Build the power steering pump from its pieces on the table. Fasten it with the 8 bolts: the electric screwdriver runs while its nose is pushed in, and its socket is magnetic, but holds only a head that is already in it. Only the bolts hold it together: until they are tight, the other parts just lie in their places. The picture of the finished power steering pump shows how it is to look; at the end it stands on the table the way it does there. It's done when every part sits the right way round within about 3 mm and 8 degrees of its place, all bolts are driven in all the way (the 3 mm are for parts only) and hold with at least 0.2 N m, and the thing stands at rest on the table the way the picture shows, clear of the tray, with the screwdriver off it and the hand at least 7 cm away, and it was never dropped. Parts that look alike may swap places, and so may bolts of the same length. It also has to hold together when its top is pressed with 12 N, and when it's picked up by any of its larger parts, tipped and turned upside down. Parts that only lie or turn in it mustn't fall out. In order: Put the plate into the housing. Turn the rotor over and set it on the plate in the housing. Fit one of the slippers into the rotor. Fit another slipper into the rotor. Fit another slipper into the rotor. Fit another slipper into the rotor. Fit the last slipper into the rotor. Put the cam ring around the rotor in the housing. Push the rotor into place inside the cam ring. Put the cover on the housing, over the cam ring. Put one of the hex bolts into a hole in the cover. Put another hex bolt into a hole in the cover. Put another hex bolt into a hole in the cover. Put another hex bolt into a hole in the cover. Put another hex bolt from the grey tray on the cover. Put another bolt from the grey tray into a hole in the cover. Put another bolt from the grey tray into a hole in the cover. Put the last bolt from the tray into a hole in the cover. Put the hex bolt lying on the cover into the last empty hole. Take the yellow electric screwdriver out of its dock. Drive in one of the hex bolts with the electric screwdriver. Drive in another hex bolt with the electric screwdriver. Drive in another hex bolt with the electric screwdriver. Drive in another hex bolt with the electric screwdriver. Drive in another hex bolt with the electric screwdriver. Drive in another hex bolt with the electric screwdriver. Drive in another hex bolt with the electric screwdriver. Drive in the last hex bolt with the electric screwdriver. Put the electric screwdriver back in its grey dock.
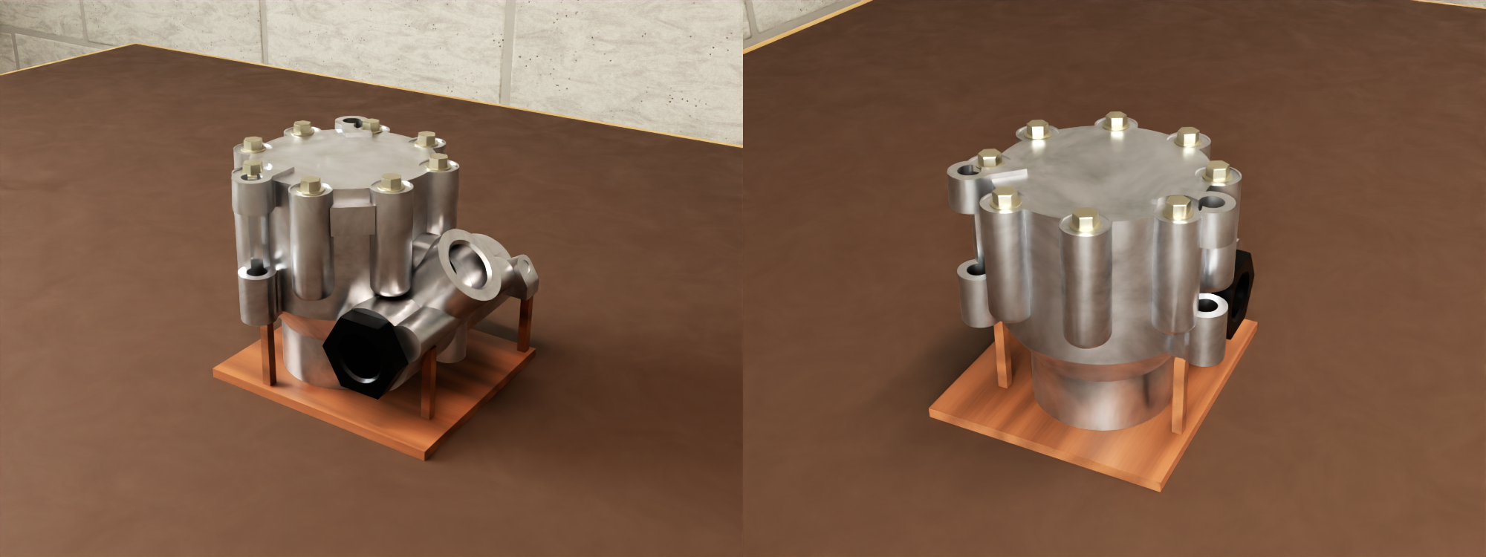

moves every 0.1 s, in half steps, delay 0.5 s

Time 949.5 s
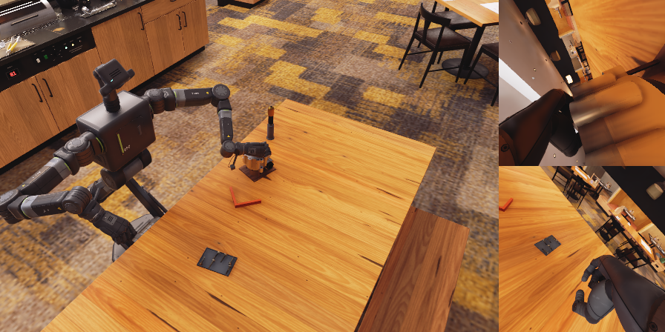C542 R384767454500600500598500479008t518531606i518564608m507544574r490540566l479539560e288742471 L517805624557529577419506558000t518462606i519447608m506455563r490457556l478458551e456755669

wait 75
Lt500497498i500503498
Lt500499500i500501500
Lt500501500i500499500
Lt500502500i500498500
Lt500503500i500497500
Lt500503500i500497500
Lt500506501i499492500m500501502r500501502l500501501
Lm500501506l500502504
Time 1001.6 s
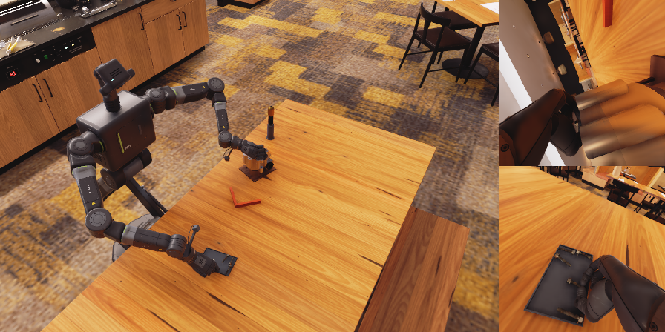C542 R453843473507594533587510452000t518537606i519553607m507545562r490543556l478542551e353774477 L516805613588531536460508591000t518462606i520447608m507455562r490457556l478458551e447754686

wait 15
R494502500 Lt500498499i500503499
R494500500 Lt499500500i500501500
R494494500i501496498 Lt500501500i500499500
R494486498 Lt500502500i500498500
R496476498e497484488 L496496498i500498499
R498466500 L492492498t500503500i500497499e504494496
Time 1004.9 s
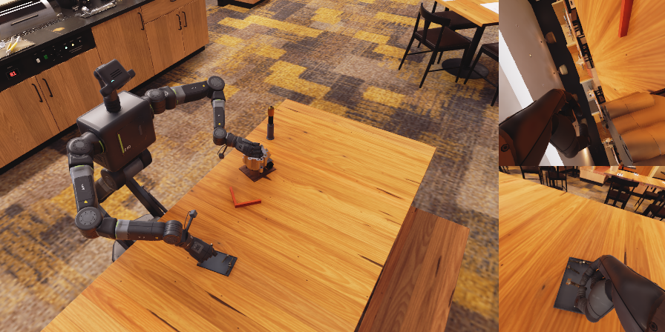C542 R452823484511588547584517448000t518538606i519554607m507545562r490543556l478542551e347767472 L509797605588534533461511592008t518469606i518437608m506457574r490460565l479461559e449753685

R488450578530512499500 L442488409481508515500
R493452568528512499500 L442486411481508515500
R495460556524510499500t500503499i501495497 L442484415481508515500e519508437
R494466544520506499500 L442484417481510517500
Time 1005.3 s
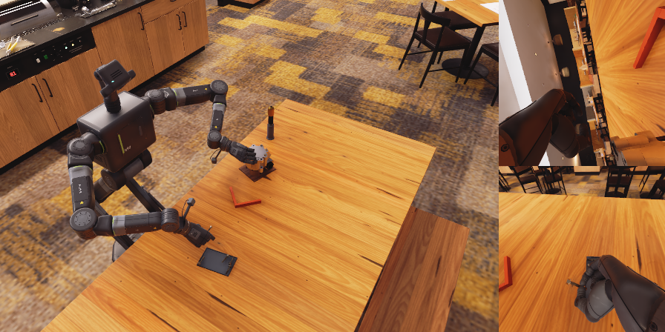C542 R450812500516575564579529446000t518538606i519554607m507545562r490543556l478542551e344766471 L500795588586545523465520591008t518469606i518436608m506457574r490460566l479461559e454753675

R495478532512504499500 L440482419481510517500
R495488516506502498500 L437484423483510517500e511508436
L433484425483508517500
L431484429483508519500
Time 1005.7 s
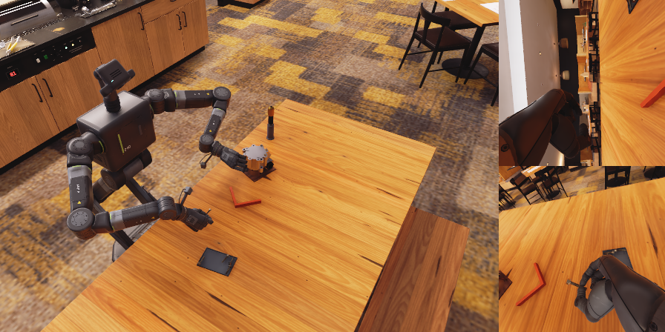C542 R449802514523562575575538446000t518538606i519553607m507545562r490543556l478542551e343766470 L489793570582556512467528590008t518469606i518436608m506457574r490460566l479461559e458756662

L429482431483510519500e501508436
L427482431485510519500
L427480431485510519500
L425480434487510521500e495506436
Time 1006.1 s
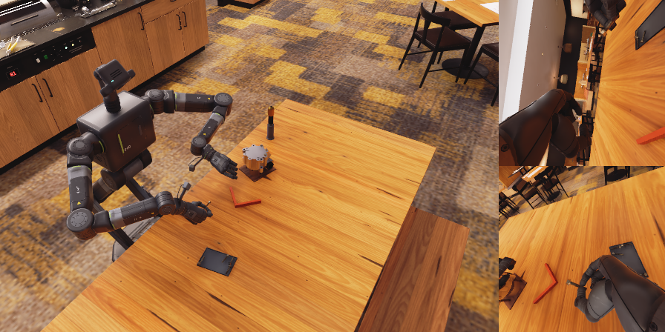C542 R449800519524557578574541447000t517538606i519553607m507545562r490543556l478542551e342767470 L476791554575566500469535588008t518469606i518436608m506457574r490460566l479461559e461758649

L425478438487510521500
L423478440487510521500
L436494445489510520500
L466516450493508514500
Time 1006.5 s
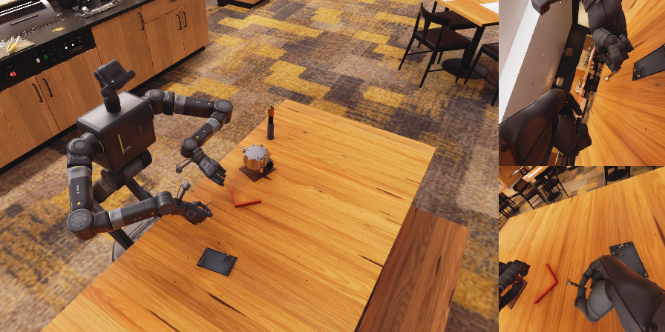C542 R449799518524557578574541447000t517538606i519553607m507545562r490543556l478542551e342766470 L462788539565575488469540586008t518469606i518436608m506457574r490460566l479461559e461760637

R500498502 L498534464496504508500e493518484
L515538479
L516530493
L510514498
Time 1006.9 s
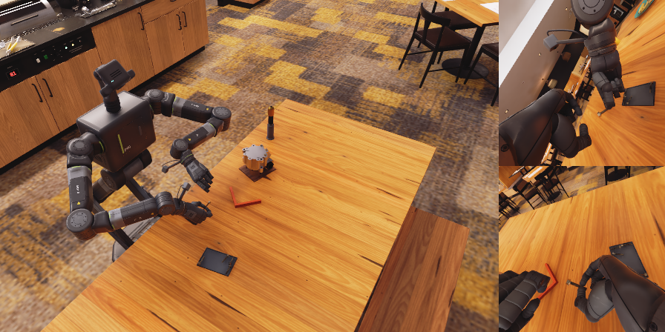C542 R449800518524557578574541447000t517538606i519553607m507545562r490543556l478542551e342766470 L447785526552582478469543585008t518469606i518436608m506457574r490460566l479461559e459762624

hold
hold
hold
hold
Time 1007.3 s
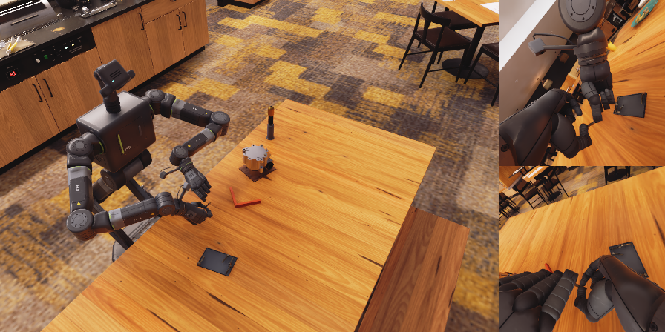C542 R449800518524557578574541447000t517538606i519553607m507545562r490543556l478542551e342767470 L448792521549584476469543585008t518469606i518436608m506457574r490460566l479461559e458765622

hold
hold
hold
hold
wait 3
